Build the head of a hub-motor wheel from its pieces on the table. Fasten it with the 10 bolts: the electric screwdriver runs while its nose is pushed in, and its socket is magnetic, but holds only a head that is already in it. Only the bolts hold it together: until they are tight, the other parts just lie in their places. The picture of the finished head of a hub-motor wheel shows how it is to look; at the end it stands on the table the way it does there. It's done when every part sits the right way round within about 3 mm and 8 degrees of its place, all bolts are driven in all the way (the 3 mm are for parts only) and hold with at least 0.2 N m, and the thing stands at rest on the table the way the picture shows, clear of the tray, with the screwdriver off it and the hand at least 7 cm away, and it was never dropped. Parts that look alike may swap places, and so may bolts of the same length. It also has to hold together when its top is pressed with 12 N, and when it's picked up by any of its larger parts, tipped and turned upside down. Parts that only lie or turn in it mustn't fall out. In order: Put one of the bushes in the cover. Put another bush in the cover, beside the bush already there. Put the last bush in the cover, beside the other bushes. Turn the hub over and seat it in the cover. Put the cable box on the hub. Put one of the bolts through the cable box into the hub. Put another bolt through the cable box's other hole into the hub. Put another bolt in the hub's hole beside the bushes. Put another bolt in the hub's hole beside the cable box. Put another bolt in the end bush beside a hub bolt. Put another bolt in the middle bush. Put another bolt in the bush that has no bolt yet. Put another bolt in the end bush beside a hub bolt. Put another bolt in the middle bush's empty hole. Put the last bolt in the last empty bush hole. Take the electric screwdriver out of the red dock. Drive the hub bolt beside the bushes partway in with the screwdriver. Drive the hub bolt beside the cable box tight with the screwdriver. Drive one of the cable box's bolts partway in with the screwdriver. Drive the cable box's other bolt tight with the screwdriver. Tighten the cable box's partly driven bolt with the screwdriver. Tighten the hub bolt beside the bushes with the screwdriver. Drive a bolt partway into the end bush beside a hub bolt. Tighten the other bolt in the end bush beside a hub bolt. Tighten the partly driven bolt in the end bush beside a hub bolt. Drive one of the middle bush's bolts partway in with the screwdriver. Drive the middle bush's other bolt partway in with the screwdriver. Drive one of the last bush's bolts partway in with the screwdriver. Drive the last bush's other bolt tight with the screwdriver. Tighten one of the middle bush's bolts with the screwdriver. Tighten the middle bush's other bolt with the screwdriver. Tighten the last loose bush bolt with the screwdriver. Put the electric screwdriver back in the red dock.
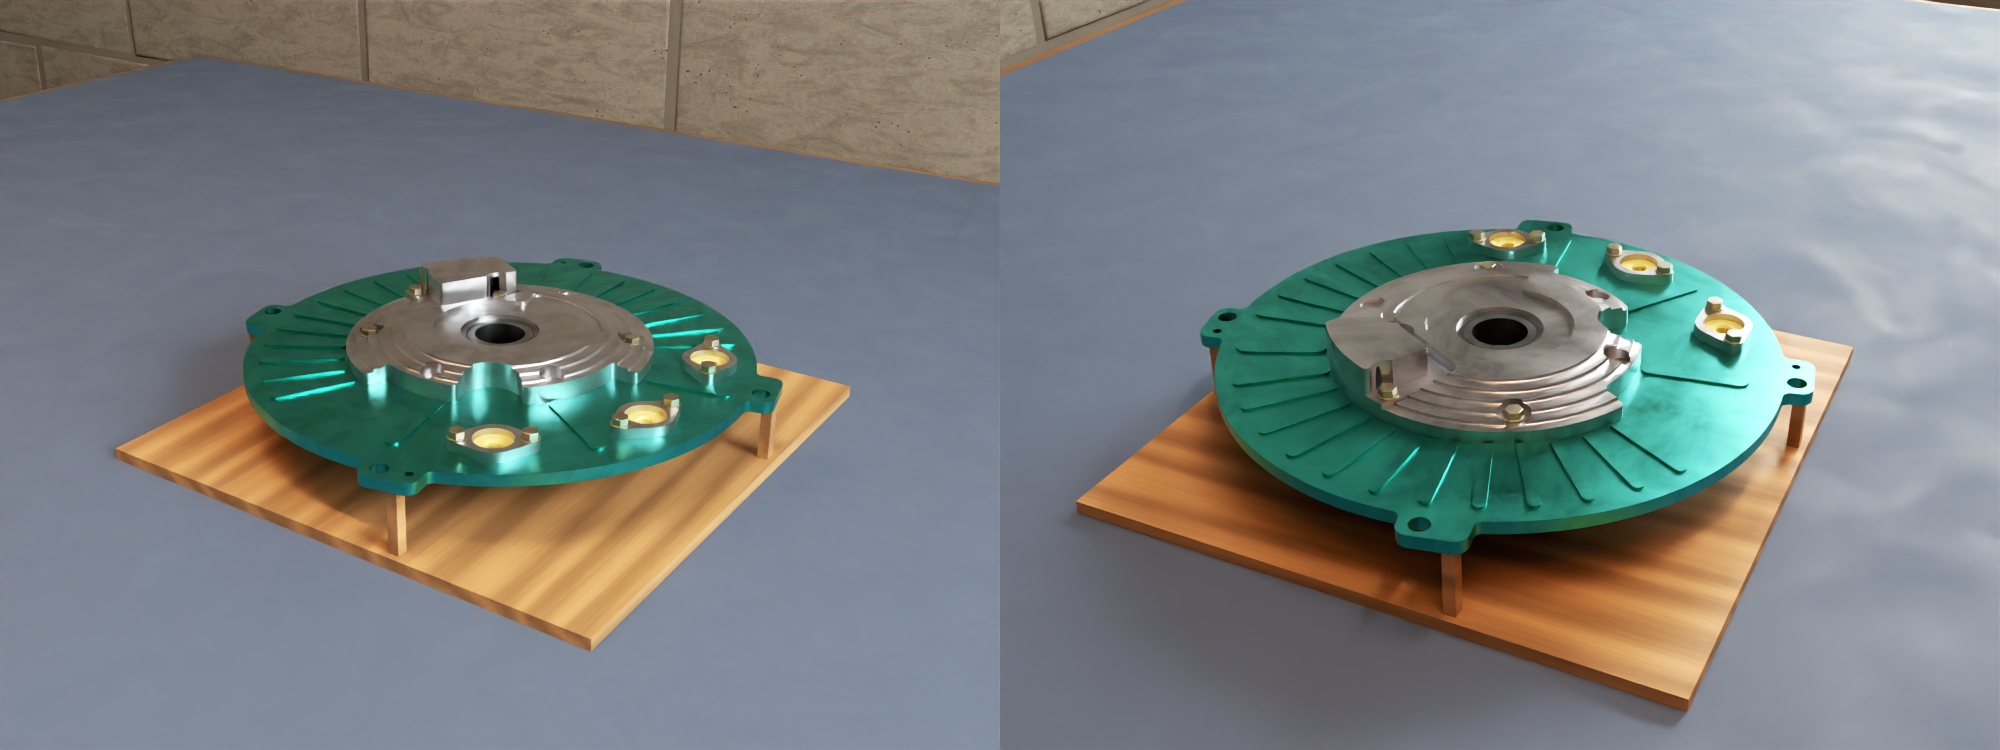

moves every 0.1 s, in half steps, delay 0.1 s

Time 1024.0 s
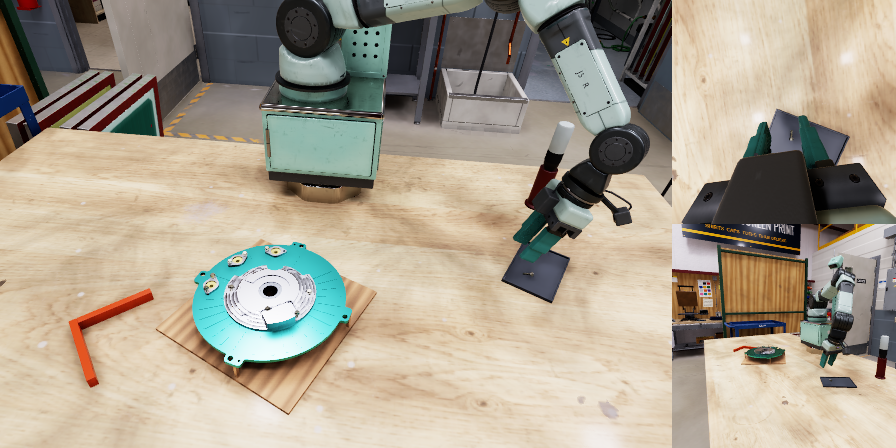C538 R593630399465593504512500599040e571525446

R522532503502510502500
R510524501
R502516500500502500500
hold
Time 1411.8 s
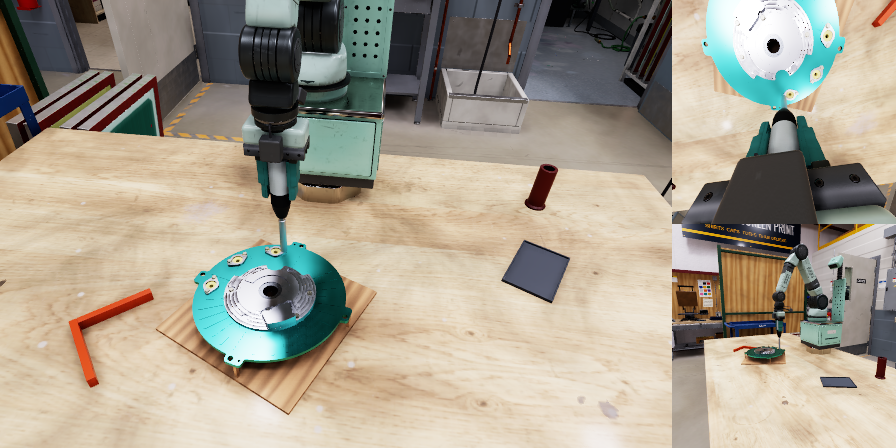C538 R479601400500600501401500513035e484470437

hold
hold
hold
hold
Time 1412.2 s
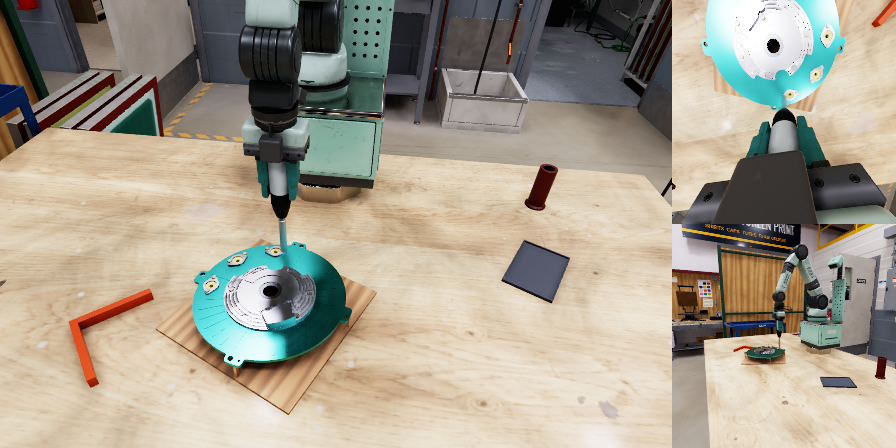C538 R479601400500600501401500513035e484470437

hold
hold
hold
hold
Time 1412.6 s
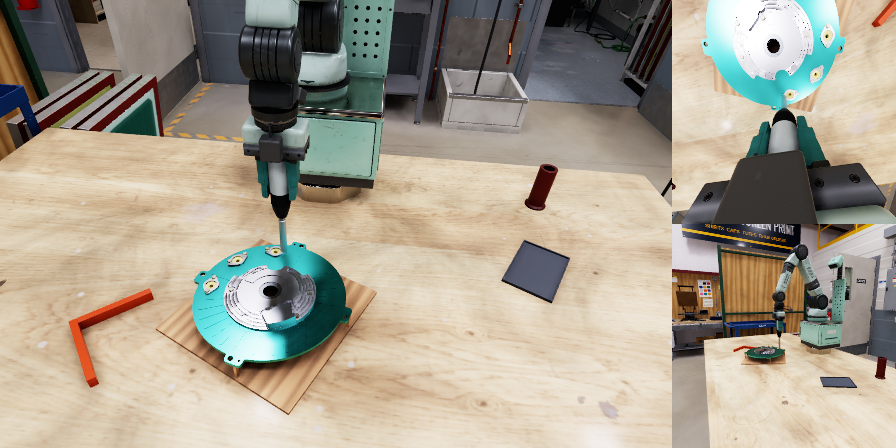C538 R479601400500600501401500513035e484470437

hold
hold
hold
hold
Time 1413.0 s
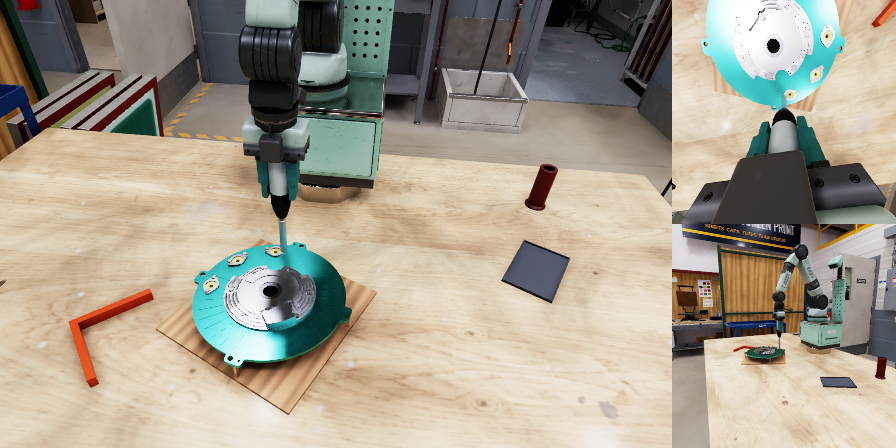C538 R479601400500600501401500513035e484470437

hold
hold
hold
hold
